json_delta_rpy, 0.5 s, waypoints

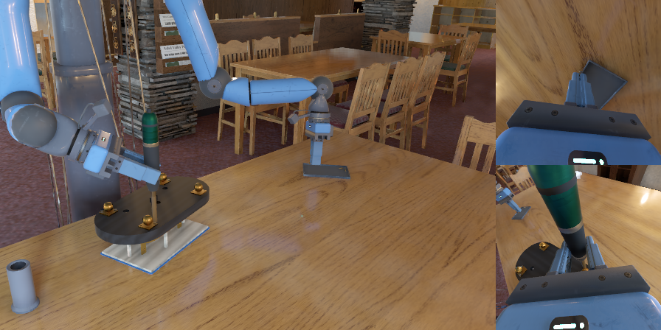R 538 -75 221, 38 81 -44, 91 -42 0, 30. L 366 546 55, 15 -12 -98, -89 41 -18, 2. Base. Camera 1291 -403 573, -74 55 -38, 58 81 3

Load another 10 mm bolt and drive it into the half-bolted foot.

{"right": {"position": {"x": -34.3, "y": 22.4, "z": 53.5}, "rotation": {"roll": 0.1, "pitch": -0.2, "yaw": 0.0}, "grip": 0.00}, "left": {"position": {"x": 30.2, "y": -158.5, "z": 41.5}, "rotation": {"roll": -22.6, "pitch": -7.3, "yaw": 9.9}, "grip": 0.00}, "base": {"forward": 0.0, "left": -0.1, "turn_left": 0.0}}
